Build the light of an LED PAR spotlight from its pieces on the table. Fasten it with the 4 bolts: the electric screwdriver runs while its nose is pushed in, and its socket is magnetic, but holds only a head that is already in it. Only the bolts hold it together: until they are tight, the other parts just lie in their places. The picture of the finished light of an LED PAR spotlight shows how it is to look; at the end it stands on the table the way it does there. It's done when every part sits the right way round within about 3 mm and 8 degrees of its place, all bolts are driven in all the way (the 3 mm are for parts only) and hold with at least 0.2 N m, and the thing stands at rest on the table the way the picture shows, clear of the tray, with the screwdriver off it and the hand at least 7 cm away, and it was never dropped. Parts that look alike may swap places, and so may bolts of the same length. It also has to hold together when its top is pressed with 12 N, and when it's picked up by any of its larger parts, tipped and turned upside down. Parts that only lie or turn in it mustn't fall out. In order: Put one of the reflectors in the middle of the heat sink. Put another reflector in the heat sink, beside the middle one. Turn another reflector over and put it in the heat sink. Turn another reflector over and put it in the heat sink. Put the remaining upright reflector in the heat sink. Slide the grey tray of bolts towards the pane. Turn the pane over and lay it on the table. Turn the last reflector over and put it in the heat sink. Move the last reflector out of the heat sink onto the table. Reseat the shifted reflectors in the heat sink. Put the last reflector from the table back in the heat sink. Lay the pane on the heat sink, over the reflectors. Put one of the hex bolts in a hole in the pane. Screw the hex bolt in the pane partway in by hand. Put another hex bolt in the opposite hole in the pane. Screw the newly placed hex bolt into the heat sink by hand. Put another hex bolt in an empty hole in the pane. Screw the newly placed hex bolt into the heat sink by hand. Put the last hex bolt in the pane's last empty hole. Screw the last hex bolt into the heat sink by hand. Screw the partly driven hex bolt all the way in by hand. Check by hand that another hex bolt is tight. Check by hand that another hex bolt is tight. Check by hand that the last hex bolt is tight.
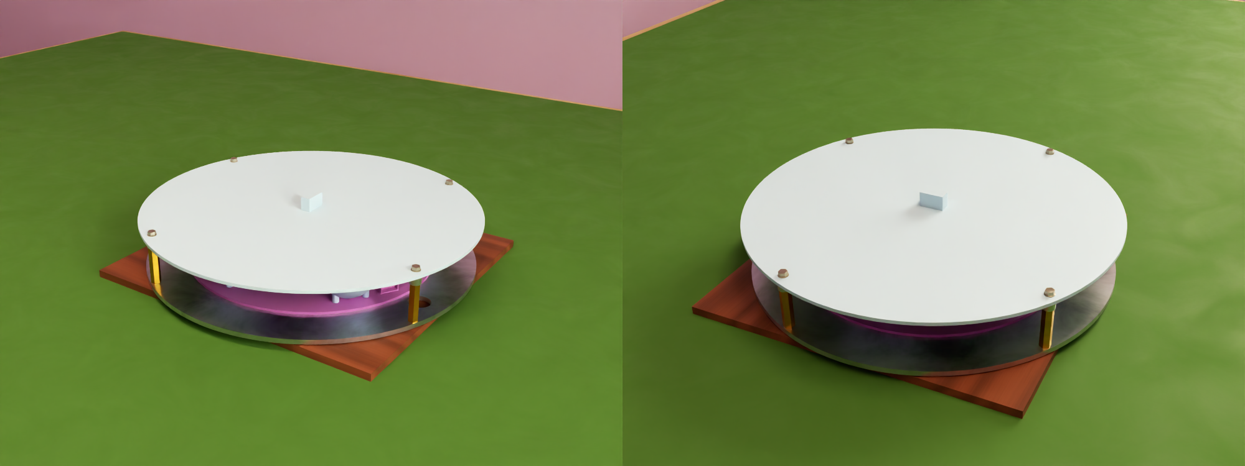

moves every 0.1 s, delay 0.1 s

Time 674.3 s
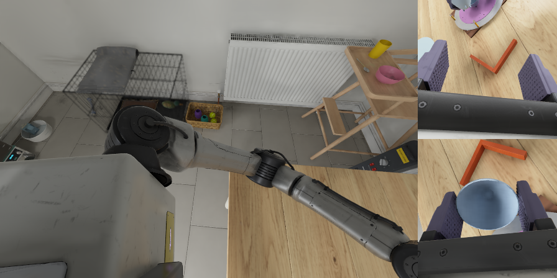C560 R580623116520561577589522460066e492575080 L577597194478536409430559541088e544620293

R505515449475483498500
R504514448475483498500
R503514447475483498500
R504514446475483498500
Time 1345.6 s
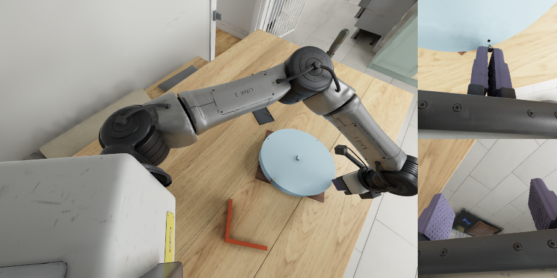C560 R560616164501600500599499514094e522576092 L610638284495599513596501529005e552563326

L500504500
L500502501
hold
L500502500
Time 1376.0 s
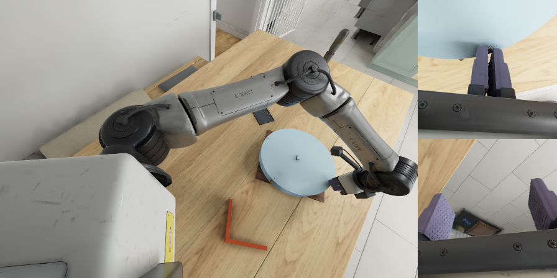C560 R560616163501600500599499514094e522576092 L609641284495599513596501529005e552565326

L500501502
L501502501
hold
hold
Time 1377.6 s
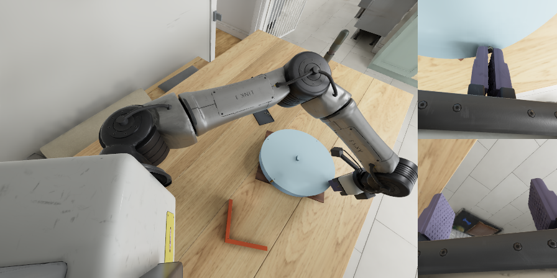C560 R560616163500600500599499514094e522576092 L610641284495599513596501529005e553565325

L502501499
hold
hold
L501501500
L500501500
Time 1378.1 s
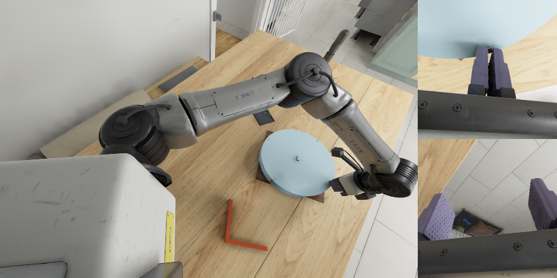C560 R560616164500600500599499514094e522576091 L610641284495599513596501529004e553565325

hold
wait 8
L501500499
L502500499
L502500498
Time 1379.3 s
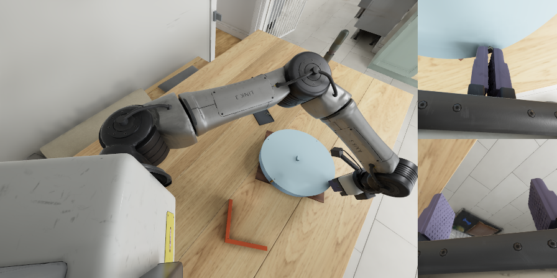C560 R560616164500600500599499514094e522576091 L610641284495599513596501529005e553565325

hold
L503500498
hold
L502500498
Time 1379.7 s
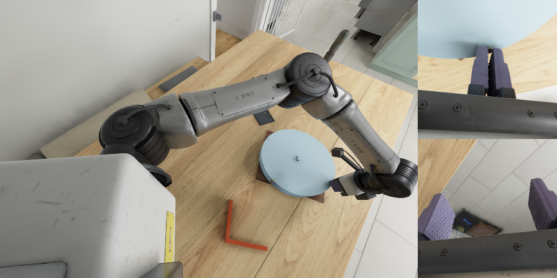C560 R560617164500600500599500514094e522576091 L610641284494599514596501529005e553565324

L501501499
hold
hold
L501501499
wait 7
L501500498
hold
L502500497
hold
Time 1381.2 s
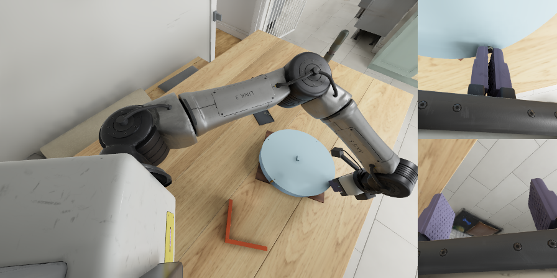C560 R560616164500600500599499514094e522576091 L610641284495599514596501529005e553565325

hold
hold
L501501498
L501501499
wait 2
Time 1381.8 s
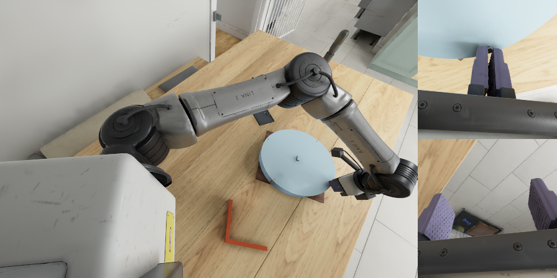C560 R560616164501600500599499514094e522576091 L610641284495599514596501529005e553565325

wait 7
L500499500
L500498500
hold
L500498500
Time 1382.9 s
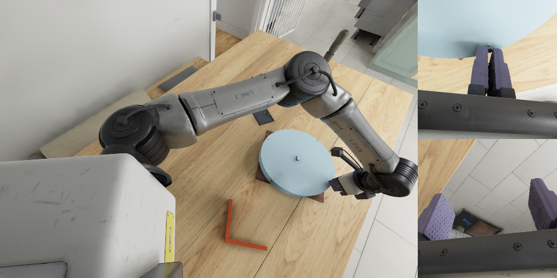C560 R560616164500600500599499514094e522576091 L610641284495599513596501529005e553565325

hold
L500499499
L499500498
L499500497
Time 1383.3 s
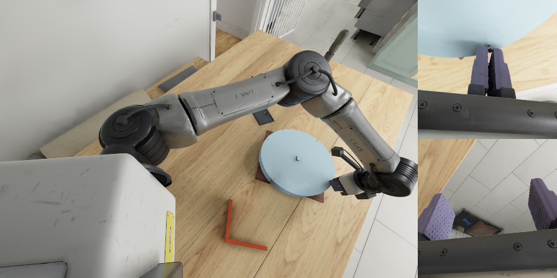C560 R560616164501600500599499514094e522576091 L610641284495599513596501529005e553565325

L500501499
hold
L500503501
L500503501
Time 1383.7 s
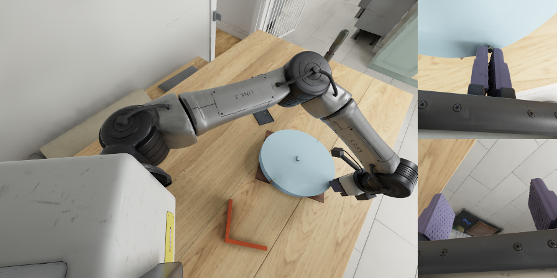C560 R560616163501600500599499514094e522576092 L610641283495599513596501529005e553565325

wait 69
L500500500
L500497500
L500494500
L500492501
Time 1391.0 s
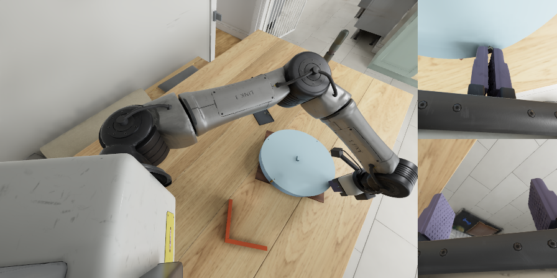C560 R560616163500600500599499514094e522576092 L610641284495599513596501529004e553564325

L499492504
L498492507
L498492509
L498493508
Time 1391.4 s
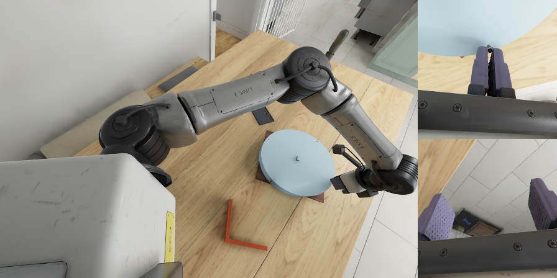C560 R560616163501600500599499514094e522576092 L609637286495599513596501529004e551562328

L498494506
L498496504
L499497503
L499498503
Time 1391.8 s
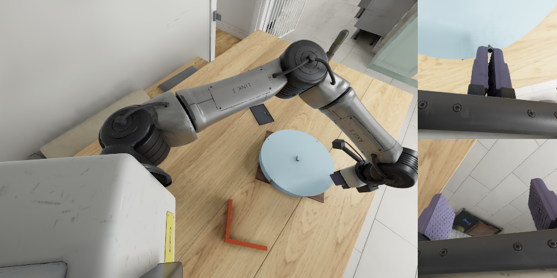C560 R560616163501600500599499514094e522576091 L608635288495599513596501529005e550561330

L500498502
L500499501
hold
hold
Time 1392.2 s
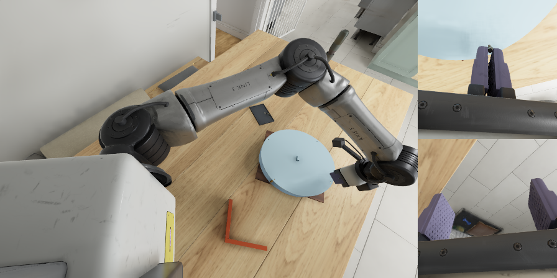C560 R560616163501600500599499514094e522576092 L608635289495599513596501529005e550561330

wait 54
R500500501
R502501510501503499500 L499498500
R503501521502507497500 L499495500
R506503535503512496500 L498492500
R508504545504515495500 L497490500
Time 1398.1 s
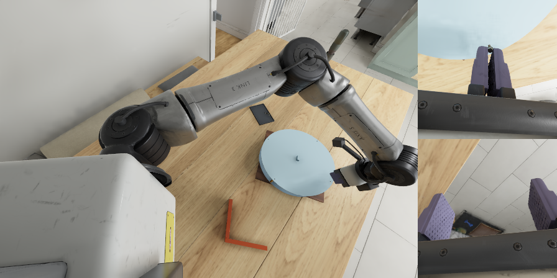C560 R561617169503600502600497508094e528578096 L608633289495599513596501529004e550560331

R508505551505516494500e538510532 L497489500
R507504552505517493500 L498487500e498490501
R508502552505518493500 L498487499
R509501553505518494500 L498486498
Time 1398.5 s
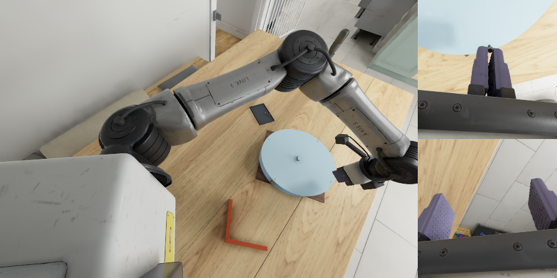C560 R564618190513599506598488483094e544582110 L607628288495599513596501529005e549555332

R509502553505518494500 L497488499
R508502552505517494500 L497489499
R508503551506517493500 L497491499
R508504551506517494500 L498492499
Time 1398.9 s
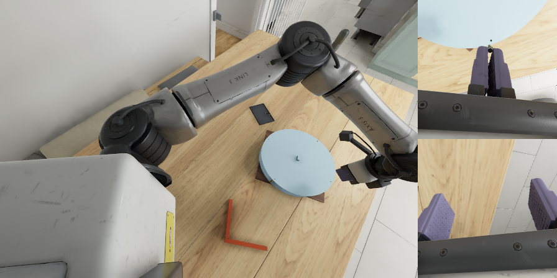C560 R567619212523597508589482458094e556587130 L606623288495599513596501529005e548553333

R508504552507517494500 L498493500
R508503553508517494500 L498494500
R508503552509516495500 L499495500
R507503550510516495500 L499495500
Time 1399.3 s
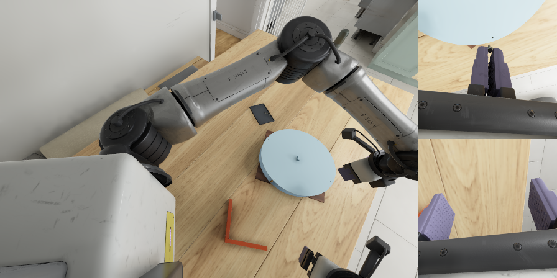C560 R571620234534593511574480436094e563592151 L605620288495599513596501529005e547552333

R507502550511516495500 L499496500
R508502551511516495500e502508546 L498496500
R508503551510515495500 L499497500
R507503551510515494500
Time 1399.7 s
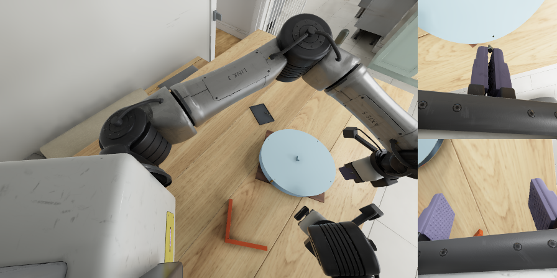C560 R574622255543589515556487418094e564597171 L604619288495599513596501529005e547551333

R507503549510515495500 L499499500
R507502544509514496500
R506502534507511496500 L500498500
R505501525505508497500e496500524 L500498499
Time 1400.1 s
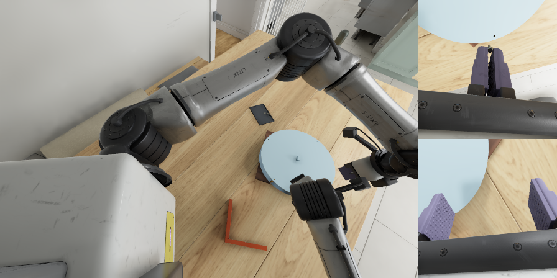C560 R576624274552584516537495407094e562600188 L604619288495599513596501529005e547551334

R504500516504505498500
R503499511502503499500
R502499508502502499500 L500499500
R501500506 L499498500
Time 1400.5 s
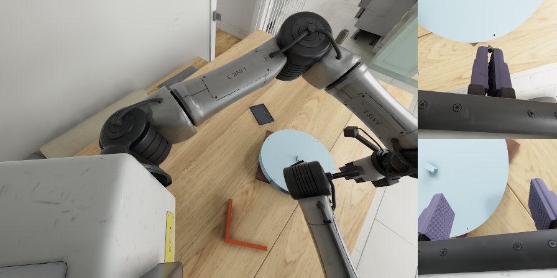C560 R578623281555582516530498405094e561599194 L604618287495599513596501529005e547550334

R501500504501501499500
R501501503 L500499500
hold
hold
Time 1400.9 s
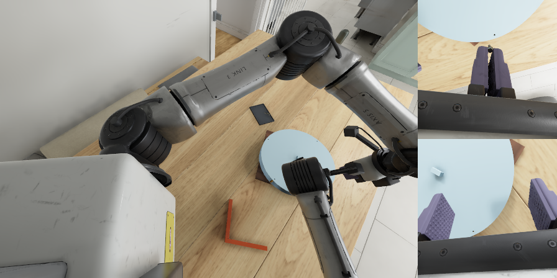C560 R578623283557581516529499404094e560600195 L604617288495599513596501529005e547550334

hold
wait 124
R498497498500500501500 L501502500
R494492492499498502500 L503509501
R489486485497495504500 L505517501
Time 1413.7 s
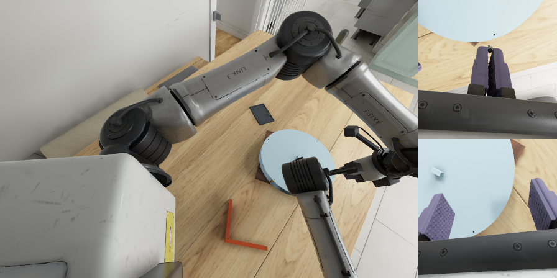C560 R577623282556581517529500404094e561599194 L604618288495599513596501529005e547551333

R484480478496492507500 L507524501
R480476474495490509500e508488479 L508526501
R478473470494489509500e512474475 L507523501
R478471469494489509500e515458472 L505518500
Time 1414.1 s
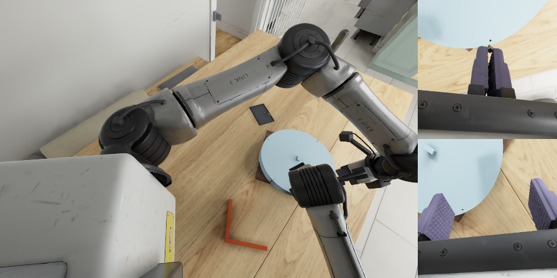C560 R570614273545587518541498409094e564594186 L607628288495599513596501529004e549557331

R478470469494489510500e514448471 L503513501
R478470469494489510500e509455473 L501509501
R477470470494489510500e506459475 L501506501
R476471471494489510500e503466477 L500505501
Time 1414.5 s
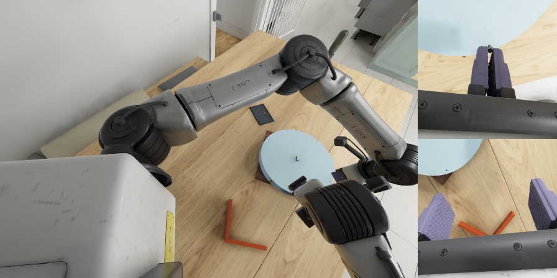C560 R561603260531594517555497417094e568576174 L608633288495599513596501529004e550560330

R476473471494489510500e501467478 L500504500
R479474474495490509500e499466478 L501501500e500499499
R484481479496492507500
R487487485497494506500 L498503500
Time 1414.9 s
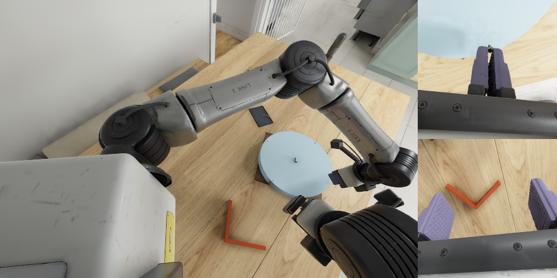C560 R553593249517598513567498426094e568565166 L608636289495599513596501529004e550562330

R493491493 L500498500
hold
hold
R499501500
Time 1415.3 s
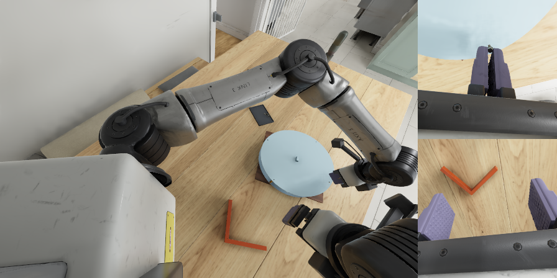C560 R550589246513598512570500428094e568563165 L608636289495599513596501529004e550561330

hold
L500500500
hold
hold
hold
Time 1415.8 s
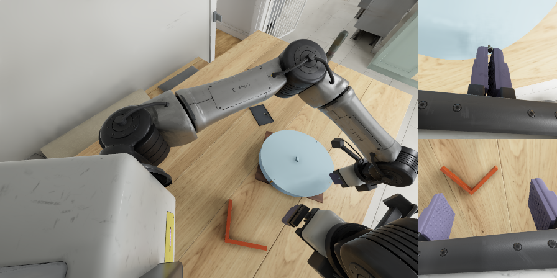C560 R550589246513598512570500428094e568563165 L608636289495599513596501529004e550561330

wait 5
L501501496
L504505487
L505509482
L504510487
L501508497
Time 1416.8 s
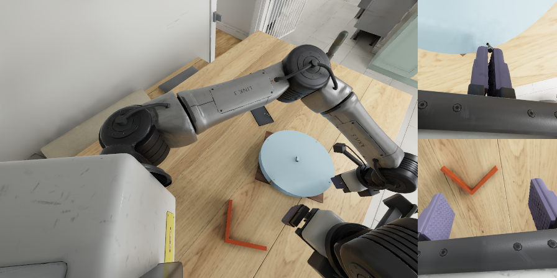C560 R550589246513598512570500428094e568563165 L610638284495599513596501529005e553564325

L500506501
L500504501
L500503500
hold
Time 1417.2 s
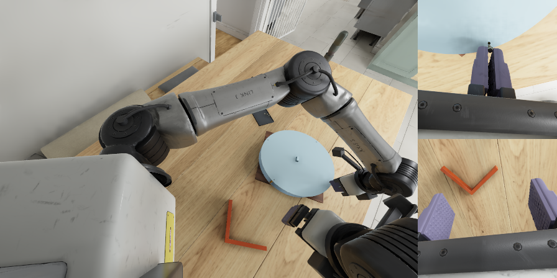C560 R550589246513598512570500428094e568563165 L610640283495599513596501529004e553565325

hold
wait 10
L500501500
L500502499
L500503500
